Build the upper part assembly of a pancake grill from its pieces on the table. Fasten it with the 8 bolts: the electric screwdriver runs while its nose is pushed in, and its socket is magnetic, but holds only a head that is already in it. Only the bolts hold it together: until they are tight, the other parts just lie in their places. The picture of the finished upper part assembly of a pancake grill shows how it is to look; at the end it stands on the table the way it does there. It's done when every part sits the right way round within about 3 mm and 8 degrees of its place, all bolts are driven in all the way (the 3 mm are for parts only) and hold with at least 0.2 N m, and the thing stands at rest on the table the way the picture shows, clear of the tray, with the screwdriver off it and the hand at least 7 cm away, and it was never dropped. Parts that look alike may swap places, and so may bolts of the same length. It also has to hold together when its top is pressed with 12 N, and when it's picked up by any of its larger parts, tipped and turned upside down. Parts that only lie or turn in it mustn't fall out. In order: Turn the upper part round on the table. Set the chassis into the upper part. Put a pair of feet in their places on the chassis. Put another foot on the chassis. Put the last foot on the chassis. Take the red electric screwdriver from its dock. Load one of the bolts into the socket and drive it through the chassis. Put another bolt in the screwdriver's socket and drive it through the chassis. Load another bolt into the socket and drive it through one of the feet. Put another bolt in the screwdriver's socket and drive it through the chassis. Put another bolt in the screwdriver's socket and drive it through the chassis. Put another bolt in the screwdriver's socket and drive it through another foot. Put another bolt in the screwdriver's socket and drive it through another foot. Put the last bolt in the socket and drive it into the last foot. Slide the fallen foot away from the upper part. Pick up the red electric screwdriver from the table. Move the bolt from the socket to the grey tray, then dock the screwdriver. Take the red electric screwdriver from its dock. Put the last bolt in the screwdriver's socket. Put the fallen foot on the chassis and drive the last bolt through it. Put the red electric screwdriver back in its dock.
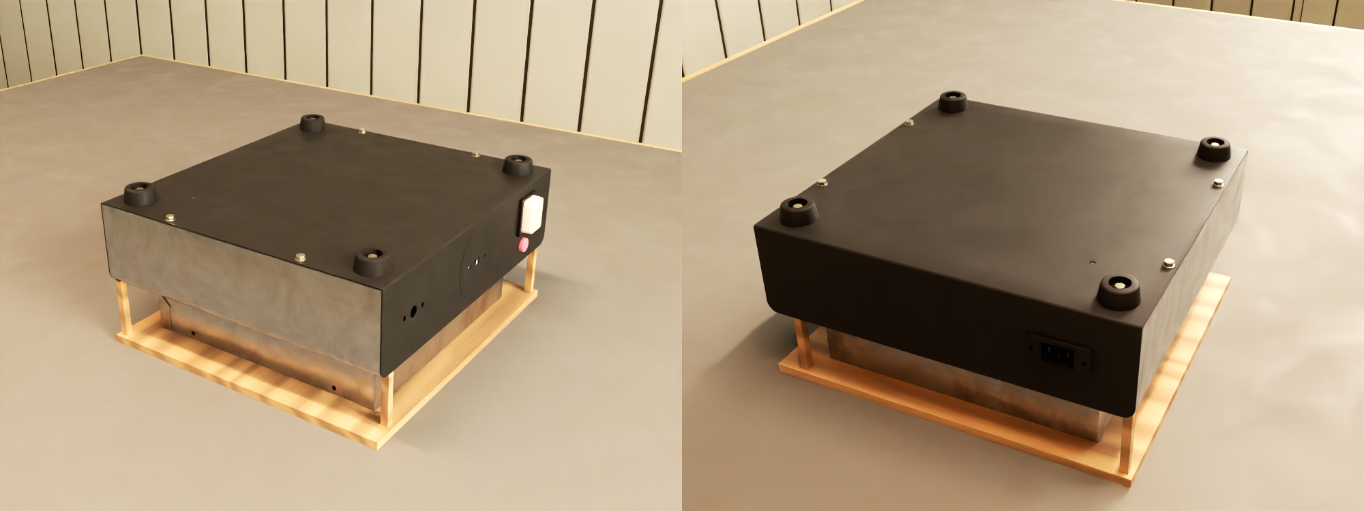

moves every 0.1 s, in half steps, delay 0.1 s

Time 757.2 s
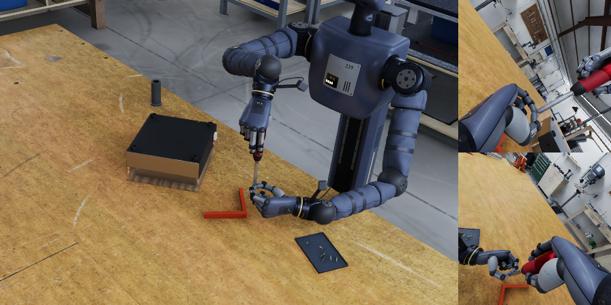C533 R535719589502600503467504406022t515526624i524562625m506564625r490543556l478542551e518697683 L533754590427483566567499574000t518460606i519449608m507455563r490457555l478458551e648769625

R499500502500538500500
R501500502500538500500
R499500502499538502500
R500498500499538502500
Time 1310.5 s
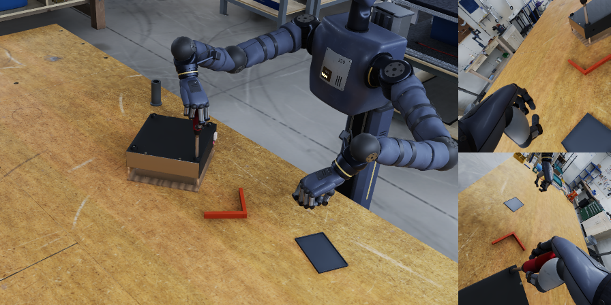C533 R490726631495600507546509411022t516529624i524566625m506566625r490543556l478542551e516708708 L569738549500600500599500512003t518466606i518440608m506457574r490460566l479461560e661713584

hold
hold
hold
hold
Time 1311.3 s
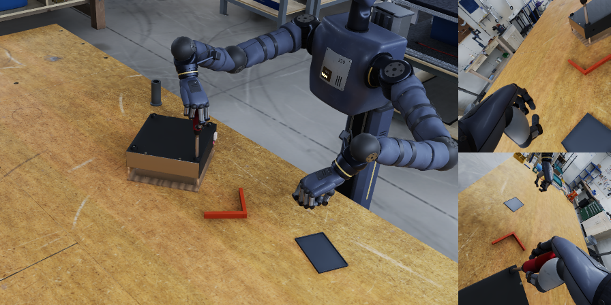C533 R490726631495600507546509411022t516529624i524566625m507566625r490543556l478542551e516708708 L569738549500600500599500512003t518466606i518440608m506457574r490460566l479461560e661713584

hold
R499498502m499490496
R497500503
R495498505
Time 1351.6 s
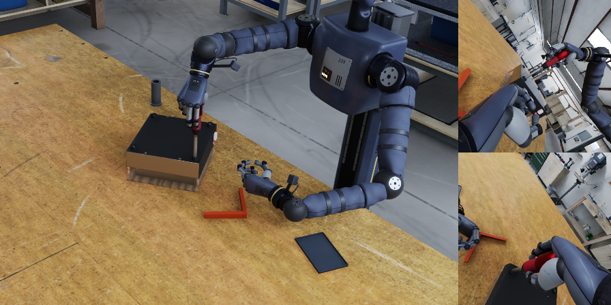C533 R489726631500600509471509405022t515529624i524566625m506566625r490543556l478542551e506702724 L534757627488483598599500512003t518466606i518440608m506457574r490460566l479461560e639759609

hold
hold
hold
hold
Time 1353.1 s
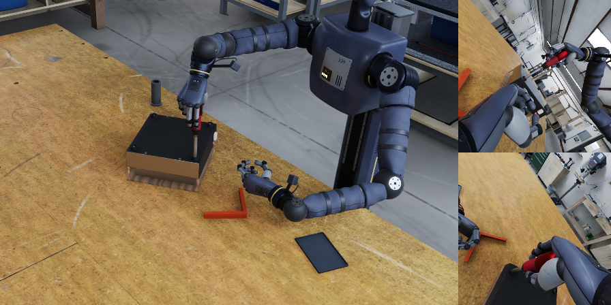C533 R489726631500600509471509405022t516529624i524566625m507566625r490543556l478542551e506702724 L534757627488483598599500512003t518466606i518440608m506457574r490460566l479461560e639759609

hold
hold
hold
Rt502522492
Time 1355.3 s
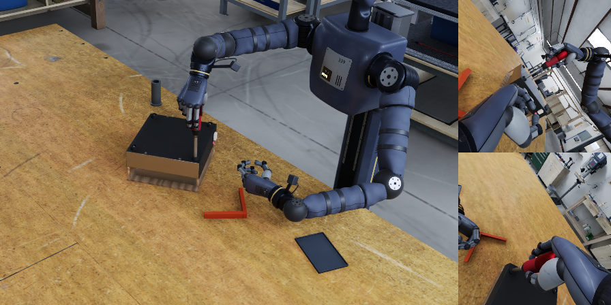C533 R489726631500600509471509405022t516529624i524566625m507566625r490543556l478542551e506702724 L534757627488483598599500512003t518466606i518440608m506457574r490460566l479461560e639759609

hold
hold
hold
hold
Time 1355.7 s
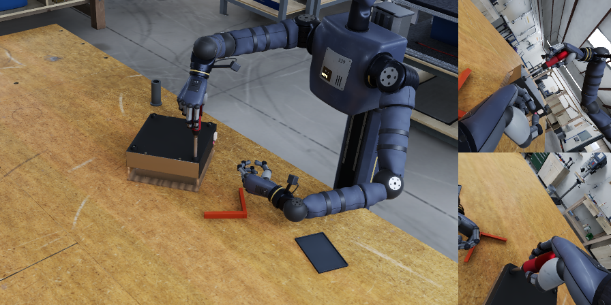C533 R489726631500600509471509405022t516529624i524566625m507566625r490543556l478542551e506702724 L534757627488483598599500512003t518466606i518440608m506457574r490460566l479461560e639759609

Ri498490497
hold
hold
hold
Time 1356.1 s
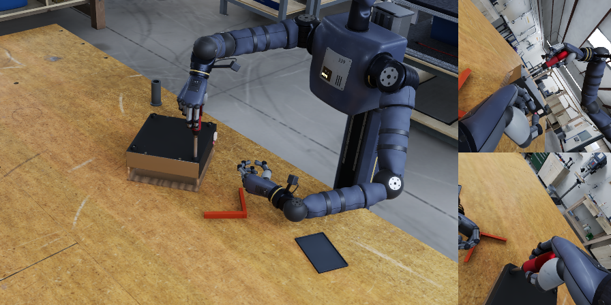C533 R489727631500600509471509405022t516529624i523566625m507566625r490543556l478542551e506702724 L534757627488483598599500512003t518466606i518440608m506457574r490460566l479461560e639759609

hold
Rt501522492
hold
hold
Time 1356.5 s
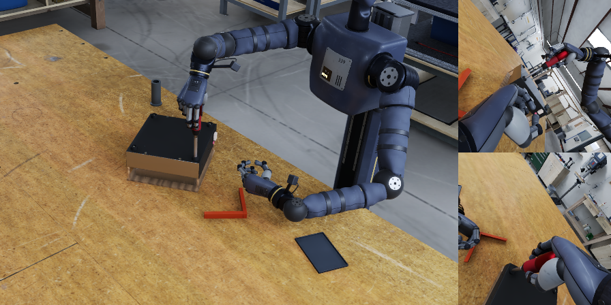C533 R489727631500600509471509405022t516529624i523566625m507566625r490543556l478542551e506702724 L534757627488483598599500512003t518466606i518440608m506457574r490460566l479461560e639759609

hold
R500500500
hold
hold
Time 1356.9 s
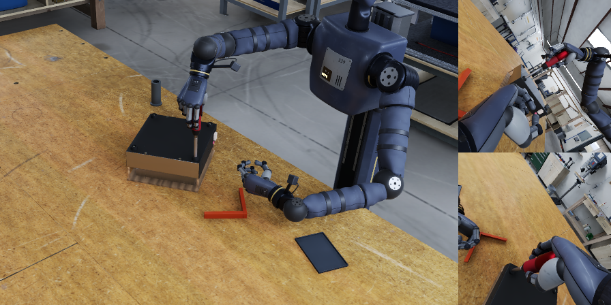C533 R489727631500600509471509405022t516529624i523566625m507566625r490543556l478542551e506702724 L534757627488483598599500512003t518466606i518440608m506457574r490460566l479461560e639759609

hold
hold
hold
hold
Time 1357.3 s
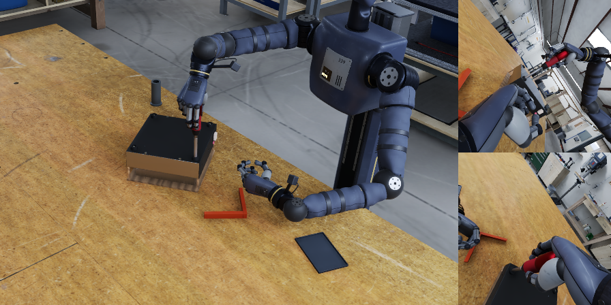C533 R489726631500600509471509405022t516529624i523566625m507566625r490543556l478542551e506702724 L534757627488483598599500512003t518466606i518440608m506457574r490460566l479461560e639759609

hold
hold
hold
Rm499490496
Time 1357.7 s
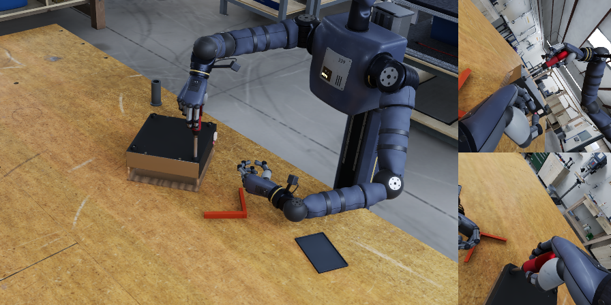C533 R489726631500600509471509405022t516529624i523566625m507566625r490543556l478542551e506702724 L534757627488483598599500512003t518466606i518440608m506457574r490460566l479461560e639759609

hold
hold
hold
hold
hold
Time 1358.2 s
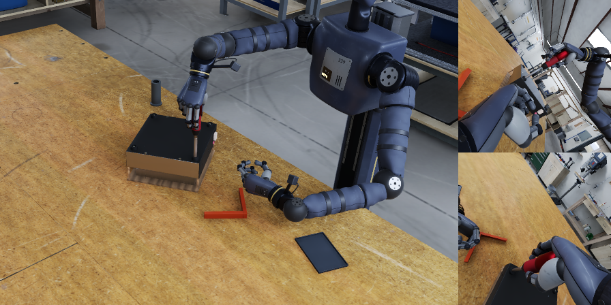C533 R489727631500600509471509405022t516529624i523566625m506566625r490543556l478542551e506702724 L534757627488483598599500512003t518466606i518440608m506457574r490460566l479461560e639759609

hold
hold
hold
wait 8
Rt501522492
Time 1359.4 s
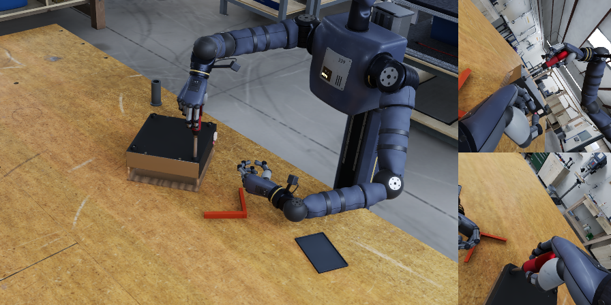C533 R489727631500600509471509405022t516529624i523566625m506566625r490543556l478542551e506702724 L534757627488483598599500512003t518466606i518440608m506457574r490460566l479461560e639759609

hold
hold
hold
hold
hold
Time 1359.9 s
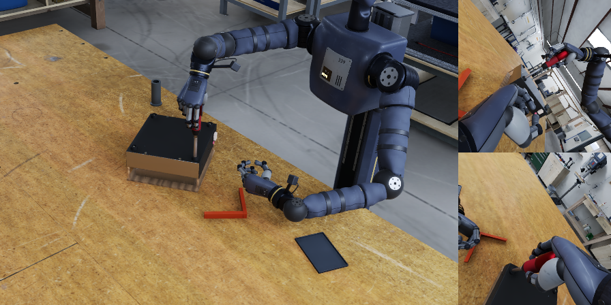C533 R489727631500600509471509405022t515529624i523566625m506566625r490543556l478542551e506702724 L534757627488483598599500512003t518466606i518440608m506457574r490460566l479461560e639759609

hold
hold
hold
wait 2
Rt500522492
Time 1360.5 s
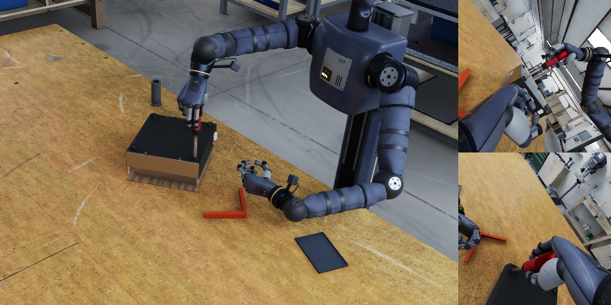C533 R489726631500600509471509405022t515529624i523566625m506566625r490543556l478542551e506702724 L534757627488483598599500512003t518466606i518440608m506457574r490460566l479461560e639759609

hold
R497500503
R495500503
R496500499
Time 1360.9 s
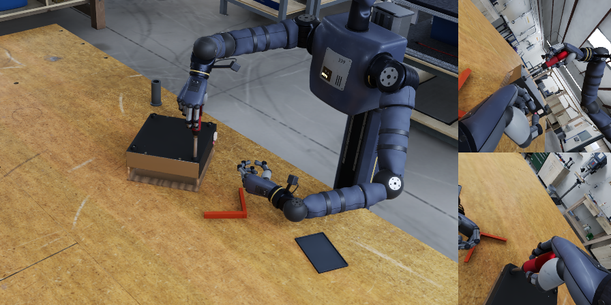C533 R489727631500600509471509405022t515529624i523566625m506566625r490543556l478542551e506703724 L534757627488483598599500512003t518466606i518440608m506457574r490460566l479461560e639759609

R501500498
R504500499
R506500502
R503500505
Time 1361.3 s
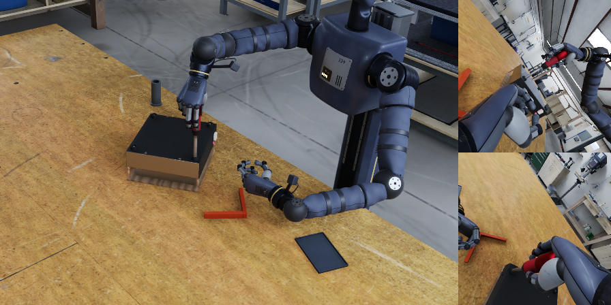C533 R489727631501600509471509405022t515529624i523566625m506566625r490543556l478542551e506703724 L534757627488483598599500512003t518466606i518440608m506457574r490460566l479461560e639759609

R498500506
R495500503
R496500501i499489497
R499500498
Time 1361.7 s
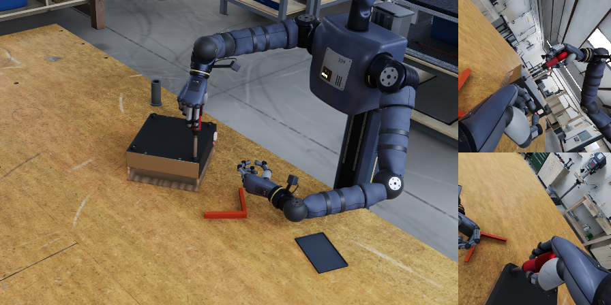C533 R489727631500600509471509405022t515530624i523567625m506566625r490543556l478542551e506703725 L534757627488483598599500512003t518466606i518440608m506457574r490460566l479461560e639759609

R501500498
hold
hold
hold
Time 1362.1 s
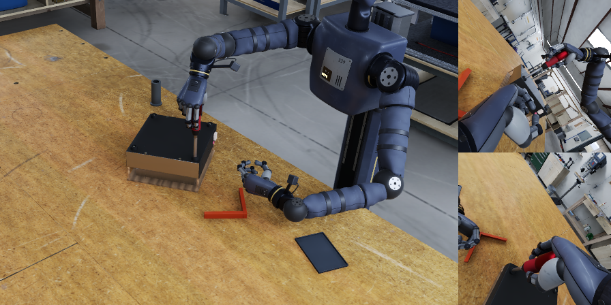C533 R489727631501600509471509405022t515530624i524566625m506566625r490543556l478542551e506703724 L534757627488483598599500512003t518466606i518440608m506457574r490460566l479461560e639759609

hold
hold
hold
hold
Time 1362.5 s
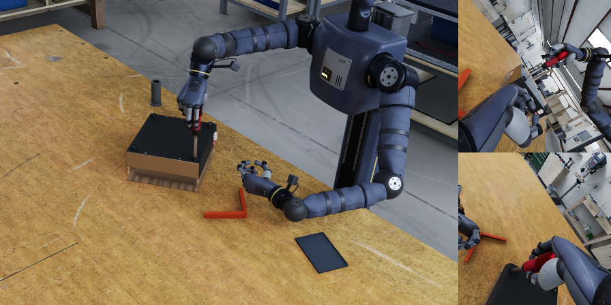C533 R489727631500600509471509405022t515530624i524566625m506566625r490543556l478542551e506703724 L534757627488483598599500512003t518466606i518440608m506457574r490460566l479461560e639759609

hold
hold
hold
hold
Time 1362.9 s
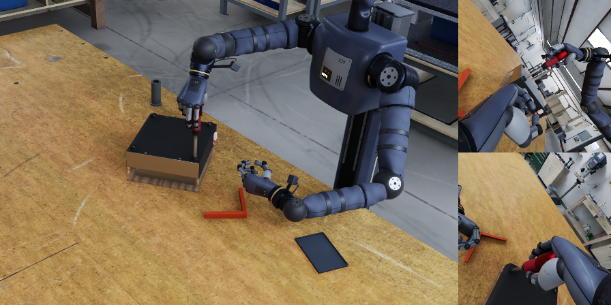C533 R489727631500600509471509405022t515530624i524566625m506566625r490543556l478542551e506703724 L534757627488483598599500512003t518466606i518440608m506457574r490460566l479461560e639759609

hold
hold
hold
Rt501522493
hold
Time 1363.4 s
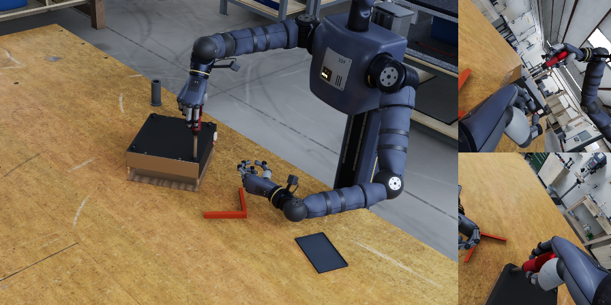C533 R489727631500600509471509405022t515530624i524566625m506566625r490543556l478542551e506703724 L534757627488483598599500512003t518466606i518440608m506457574r490460566l479461560e639759609

hold
hold
hold
hold
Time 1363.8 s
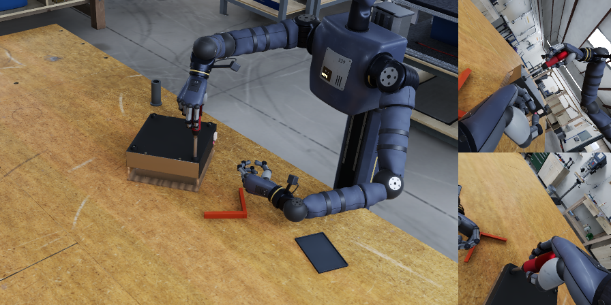C533 R489727631500600509471509405022t515530624i524566625m506566625r490543556l478542551e506703724 L534757627488483598599500512003t518466606i518440608m506457574r490460566l479461560e639759609

hold
hold
hold
hold
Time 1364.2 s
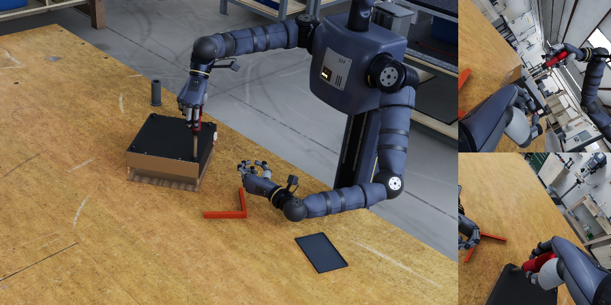C533 R489727631500600509471509405022t515529624i524566625m506566625r490543556l478542551e506703724 L534757627488483598599500512003t518466606i518440608m506457574r490460566l479461560e639759609

hold
hold
hold
hold
hold
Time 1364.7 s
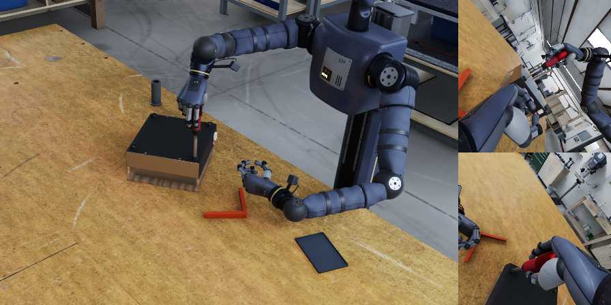C533 R489727631500600509471509405022t515529624i524566625m506566625r490543556l478542551e506703724 L534757627488483598599500512003t518466606i518440608m506457574r490460566l479461560e639759609

hold
Rt502522492
hold
hold
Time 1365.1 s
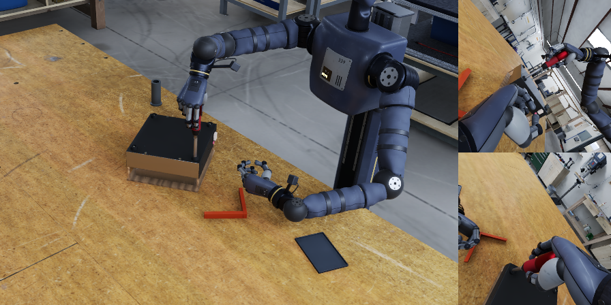C533 R489727631500600509471509405022t515530624i524566625m506566625r490543556l478542551e506703724 L534757627488483598599500512003t518466606i518440608m506457574r490460566l479461560e639759609

hold
hold
hold
Ri498489497
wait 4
